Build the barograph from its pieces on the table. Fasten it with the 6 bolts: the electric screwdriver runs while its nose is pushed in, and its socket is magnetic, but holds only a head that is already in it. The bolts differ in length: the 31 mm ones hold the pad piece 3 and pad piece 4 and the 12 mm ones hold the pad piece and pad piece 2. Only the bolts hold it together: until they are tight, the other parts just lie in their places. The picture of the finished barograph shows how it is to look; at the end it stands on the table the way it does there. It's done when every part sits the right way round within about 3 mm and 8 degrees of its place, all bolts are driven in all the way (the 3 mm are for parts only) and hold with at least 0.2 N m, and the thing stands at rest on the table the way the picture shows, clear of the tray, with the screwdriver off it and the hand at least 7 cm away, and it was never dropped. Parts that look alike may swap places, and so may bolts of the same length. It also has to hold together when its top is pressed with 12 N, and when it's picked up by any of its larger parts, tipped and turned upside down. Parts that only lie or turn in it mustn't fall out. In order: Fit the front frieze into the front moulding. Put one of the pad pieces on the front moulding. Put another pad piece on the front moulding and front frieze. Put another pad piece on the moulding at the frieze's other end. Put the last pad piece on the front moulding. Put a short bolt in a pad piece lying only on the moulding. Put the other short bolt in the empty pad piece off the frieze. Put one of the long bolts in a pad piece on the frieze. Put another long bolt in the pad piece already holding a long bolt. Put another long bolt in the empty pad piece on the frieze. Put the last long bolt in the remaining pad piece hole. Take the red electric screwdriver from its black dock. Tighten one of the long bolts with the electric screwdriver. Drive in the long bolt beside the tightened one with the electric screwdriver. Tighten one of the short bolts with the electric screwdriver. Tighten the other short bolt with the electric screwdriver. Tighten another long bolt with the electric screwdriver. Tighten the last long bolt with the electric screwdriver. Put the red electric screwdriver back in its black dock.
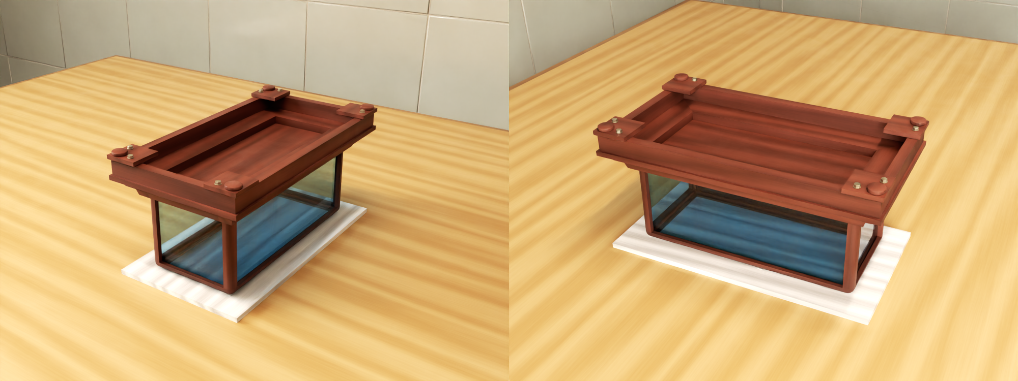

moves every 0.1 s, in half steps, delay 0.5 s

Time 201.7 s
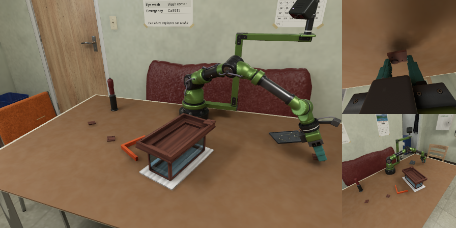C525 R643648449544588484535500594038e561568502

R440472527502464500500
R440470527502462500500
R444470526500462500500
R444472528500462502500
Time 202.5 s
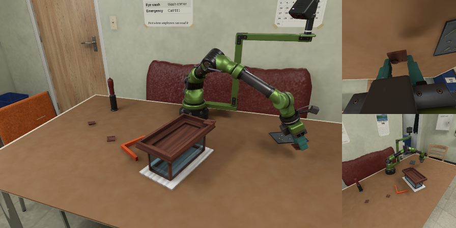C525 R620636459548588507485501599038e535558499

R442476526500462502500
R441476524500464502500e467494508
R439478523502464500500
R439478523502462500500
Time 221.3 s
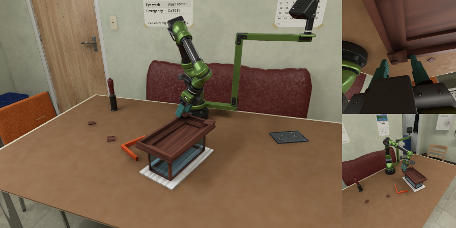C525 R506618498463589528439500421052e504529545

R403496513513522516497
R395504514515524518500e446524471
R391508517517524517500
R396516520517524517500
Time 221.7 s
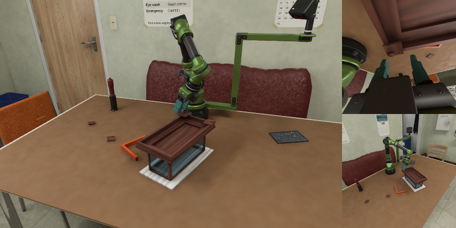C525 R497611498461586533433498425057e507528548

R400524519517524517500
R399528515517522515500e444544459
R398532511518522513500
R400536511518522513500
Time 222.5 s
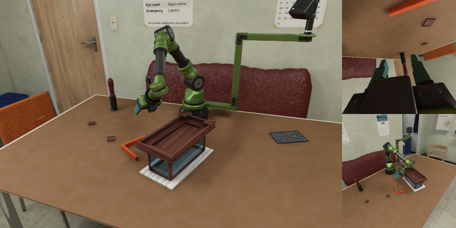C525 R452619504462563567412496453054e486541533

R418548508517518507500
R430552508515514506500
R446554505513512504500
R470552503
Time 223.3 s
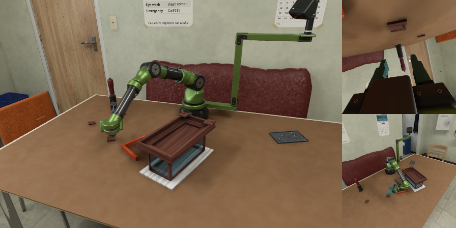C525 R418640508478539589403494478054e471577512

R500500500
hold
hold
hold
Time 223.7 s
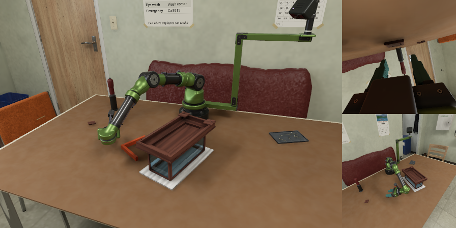C525 R417645508477540589403494478054e470582511

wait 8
R500506500
R498520500
R498528500e490522504
R500526502498500502500
R500520502
R500516500
R500510500
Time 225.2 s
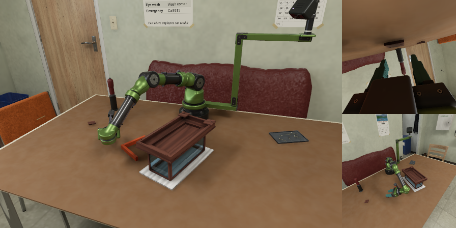C525 R417646508477540589403494478054e470583511

hold
hold
R500500500500500500460
R500500500500500500460
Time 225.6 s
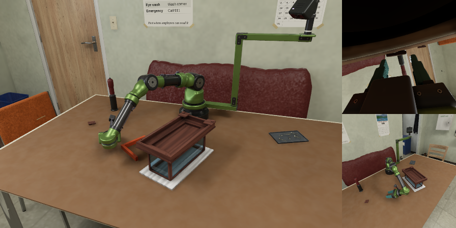C525 R417651508477540589403493478054e468586511

R500500500500500500460
hold
R500500500500500500460
hold
R500496500
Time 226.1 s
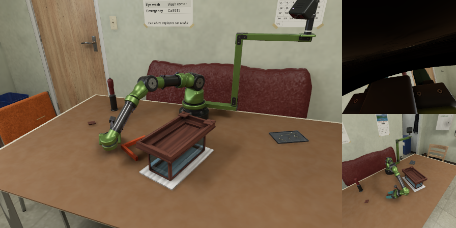C525 R417652508477540589403493478054e468586511

R500486502
R502476502
R500470502
R500474500
R500488500
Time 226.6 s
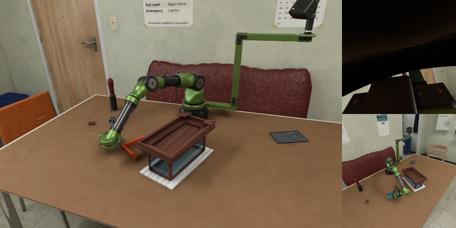C525 R417651508477540589403493478038e468586511

hold
R500500500
hold
hold
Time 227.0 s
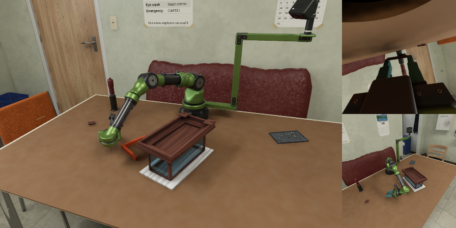C525 R417646509477540588403493478038e469582512

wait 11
R500488502495502497500
R499468506488502490500
R500458512479502483500
R503456516474504480500
R503460518472504478500e486446561
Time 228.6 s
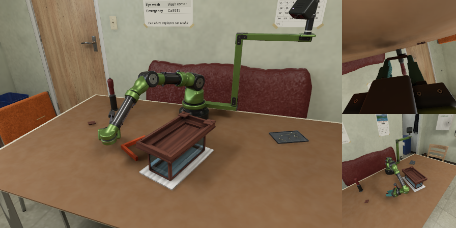C525 R417645509477541588403493478038e469582512

R501468518470502479500
R503474520470502481500
R505476519470500481500
R505478519471500483500
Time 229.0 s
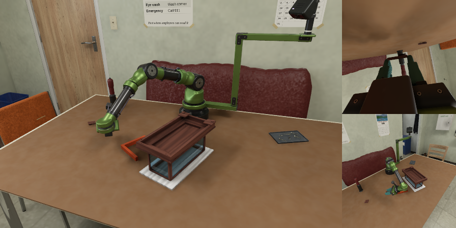C525 R417637511484555582402501480038e468571520

R505480517469500483500
R505486515469500483500e504470556
R505492515469500483500e508470549
R505496515469498487500e511472543
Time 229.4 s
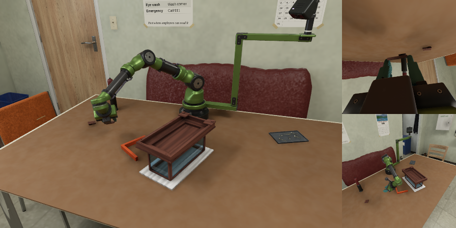C525 R418630515496575565403513479038e465561534

R504496513472498489500e515474538
R504498511472498489500e517474528
R502502514472498489500e523474516
R504506513472498491500e524474510
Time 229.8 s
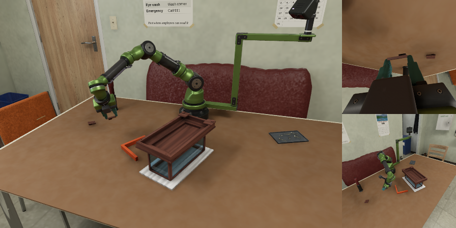C525 R419628519506589546405519475038e466554546

R504508513470498491500
R506510513468498491500
R506512513468498493500
R506514511466498494500
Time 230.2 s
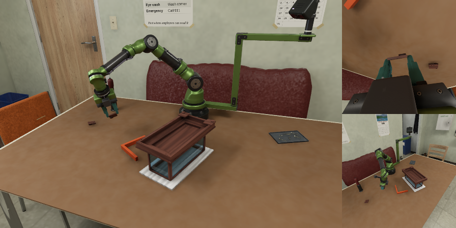C525 R420628521513595528407521469038e470548552

R506520509466498494500
R506524511465498496500
R506528513465498496500
R504532513465498498500
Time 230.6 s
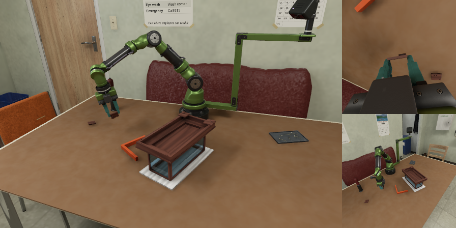C525 R421630525519598502409519462038e474543555

R504540511465498500500
R503546508470498501500e481518495
R503550508478498500500e476522490
R505546505488498500500e477522486
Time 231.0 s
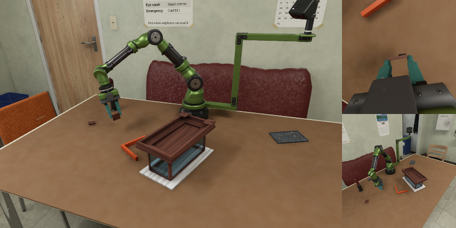C525 R422636527523595477410511457038e475542556

R504538501e485518482
R502526500e491512483
R502516500500500500500e493508485
R500510500
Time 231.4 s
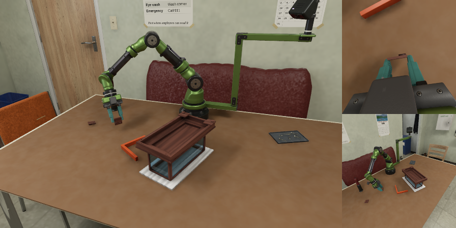C525 R423645529523588460411503455038e471546556

R500506500e498504488
R500504500
hold
hold
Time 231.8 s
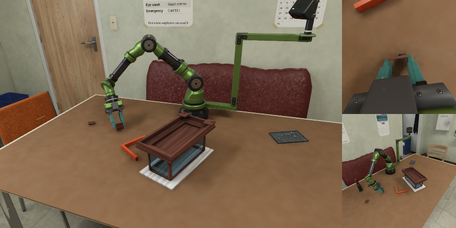C525 R424651530523588458411501454038e469549552

hold
hold
hold
R498504500
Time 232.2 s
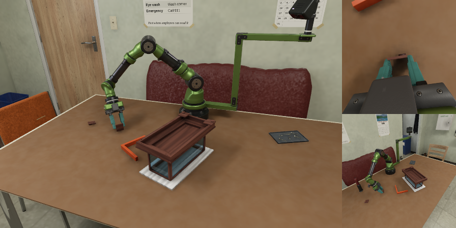C525 R424652529523588458411502454038e468550551

R498508500
R498508500
hold
hold
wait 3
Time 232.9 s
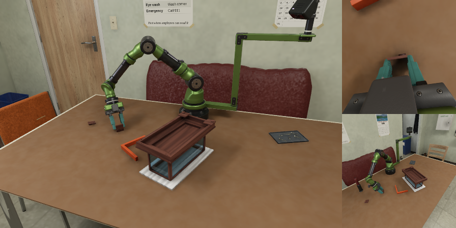C525 R423653529524587458411502454038e468551551

R500502500
R500502500500500500516
hold
hold
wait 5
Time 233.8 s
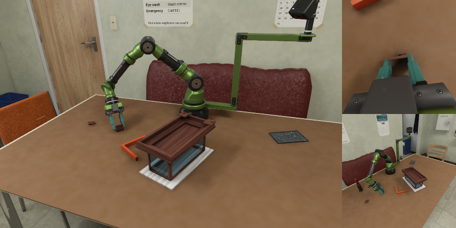C525 R423653529524587457411501454054e467551551

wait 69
R500498500
R500488500
R500476498
R499458496502500502500e523478490
R499442496507500503500
R499434496515500506500
R500434498526500510500
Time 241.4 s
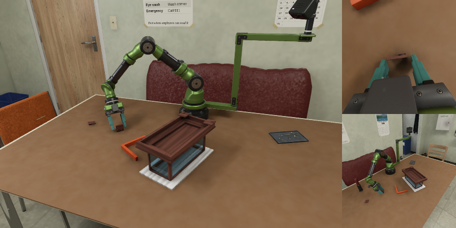C525 R423652529524587457411502454054e468550551

R504440497531500513500
R504450497533500513500
R502460498533500513500
R502466498533500515500
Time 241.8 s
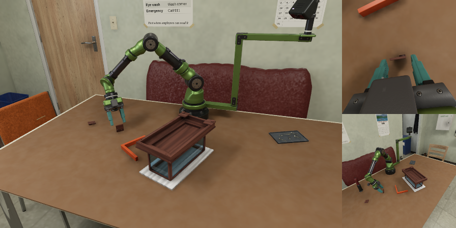C525 R423643529522589461411502454054e475544549

R502470498533500515500
R502474498531500515500
R502478500531500515500
R502484502533500513500
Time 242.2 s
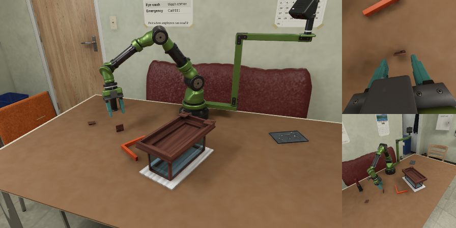C525 R424630528513598483411504455054e486537543

R502488500533500515500
R502492498531500515500
R500498498531500515500
R499502496531500515500
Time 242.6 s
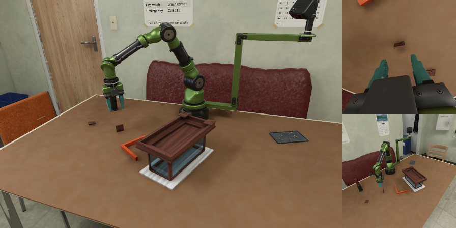C525 R424624528501600507410504456054e494534539

R501508496531500515500
R502512498533500517500
R500516498533500517500
R500520498531500515500
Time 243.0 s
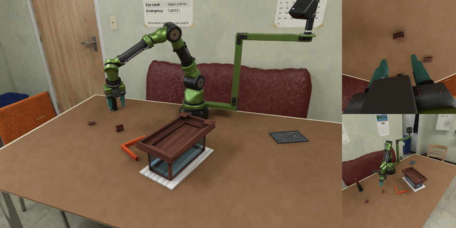C525 R425621528490595531410504457054e498535532

R501526496529500517500e510540439
R502532498529500517500
R501546496529500515500
R501558494524500512500
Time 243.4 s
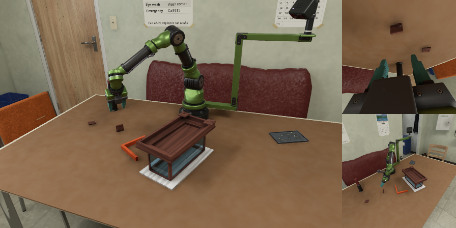C525 R425623527478582553409503458054e500540522

R501554494515500507500
R501544496
R502526498
hold
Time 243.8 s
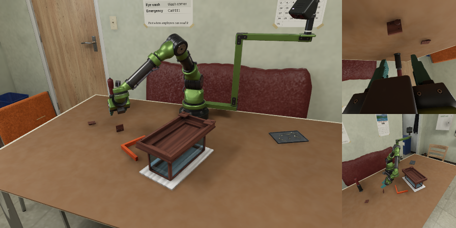C525 R425630527469565570409501458054e502550509

hold
R500500500
hold
hold
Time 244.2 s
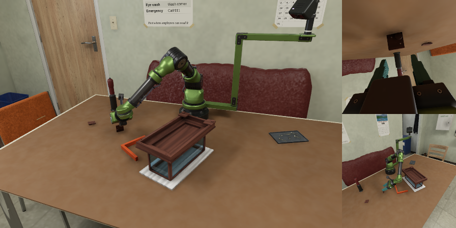C525 R425640526466556576409501459054e501558502

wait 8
R500514500500498502500
R502534500500496502500
R502544500500494500500
R502544500500494500500
R502530500
hold
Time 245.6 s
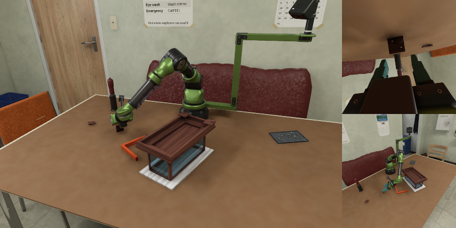C525 R425642526465556575409500458054e500559502

hold
hold
hold
R500502500
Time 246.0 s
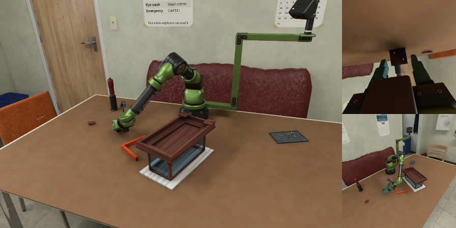C525 R425650526463556574411500455054e500563499

R500506500
R500510500
hold
hold
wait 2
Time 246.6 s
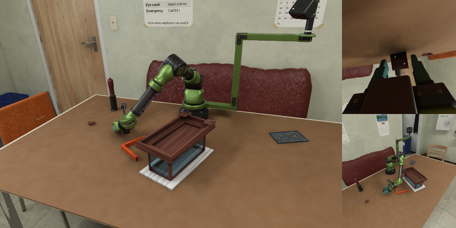C525 R425651526462556574411500455054e499564499

hold
R500500500500500500460
R500500500500500500460
R500500500500500500460
hold
R500500500500500500460
hold
R500496500
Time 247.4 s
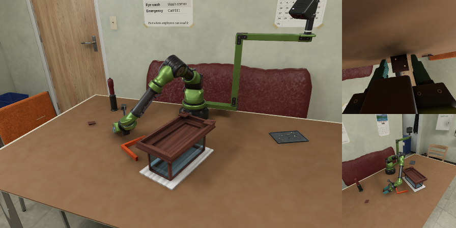C525 R425652526462556574411500455054e499564499

R500488500
R500478500
R498468500
R498472498
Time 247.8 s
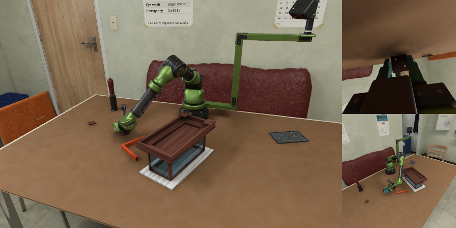C525 R425652526462556574411500455038e499564499

R500486500
R500496500
hold
hold
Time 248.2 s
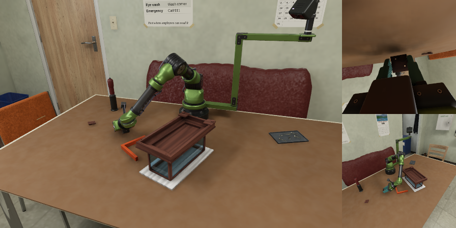C525 R425647526462556574411500455038e500561500

hold
hold
hold
hold
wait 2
